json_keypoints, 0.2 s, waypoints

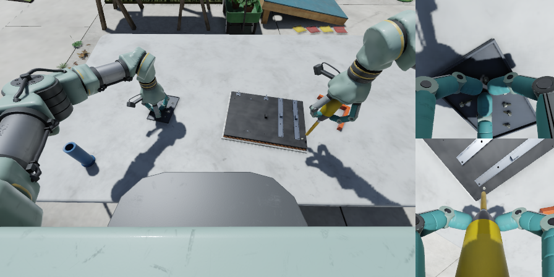R 447 -363 927, -1 1 -100, 21 -98 -1, 28, tips 0 -24 132, 18 11 132, -17 11 132. L 592 207 768, 0 0 -100, 27 96 0, 9, tips 0 12 133, 10 -6 133, -11 -6 133. Base. Head 0 59. Camera 95 -1 1369, 52 0 -86, 0 -100 0
{"right": {"points": [448.3, -364.3, 1047.0, 442.4, -339.6, 927.3, 452.4, -386.3, 926.7], "thumb": [0.0, -24.3, 131.7], "index": [17.7, 11.0, 132.0], "middle": [-17.5, 10.7, 132.5]}, "left": {"points": [591.5, 206.9, 888.2, 595.4, 221.2, 768.3, 587.9, 193.7, 768.2], "thumb": [0.0, 12.5, 132.5], "index": [10.4, -5.8, 132.5], "middle": [-10.8, -6.1, 132.5]}, "base": [0.0, 0.0, 0.000], "head": [0.000, 1.021]}

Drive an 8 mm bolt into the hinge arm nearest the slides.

{"right": {"points": [448.2, -364.3, 1048.1, 443.9, -346.8, 928.3, 450.8, -379.1, 927.9], "thumb": [1.0, -4.2, 117.7], "index": [-10.4, -5.4, 106.0], "middle": [5.4, -3.5, 112.5]}, "left": {"points": [591.7, 207.1, 884.9, 595.7, 221.5, 765.0, 588.2, 193.9, 764.8], "thumb": [0.0, 12.2, 133.0], "index": [10.6, -6.1, 132.7], "middle": [-11.1, -5.8, 133.0]}, "base": [0.0, -0.1, 0.000]}
